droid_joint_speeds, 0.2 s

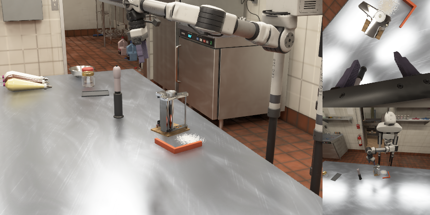R joints -18 105 86 83 69 104 -37, 725 -219 308, -15 8 -99, 50 87 0, 79. Torso joints 666. Base. Camera 1286 1445 648, -34 -89 -30, -93 36 -1

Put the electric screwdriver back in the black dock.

[-0.03, 0.00, -0.01, 0.05, 0.01, -0.02, -0.03, 0.25, 0.000, 0.000, 0.000, 0.00]
